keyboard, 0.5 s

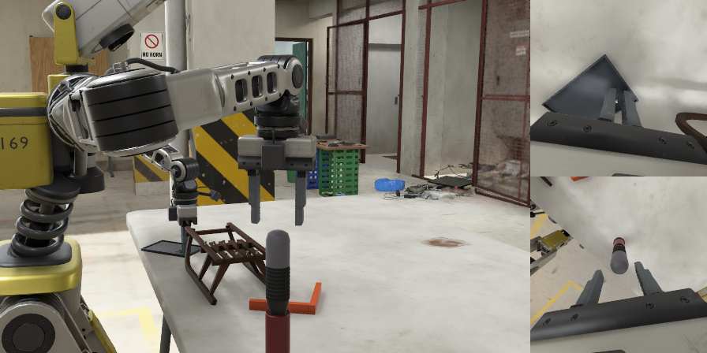R 18 198 841, 0 100 0, 98 0 -19, 56. L -210 429 1459, 0 100 0, 26 -1 -96, 12. Base. Camera 447, 0 16 99, 100 0 0

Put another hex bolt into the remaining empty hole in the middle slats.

L> d1 f4 x3
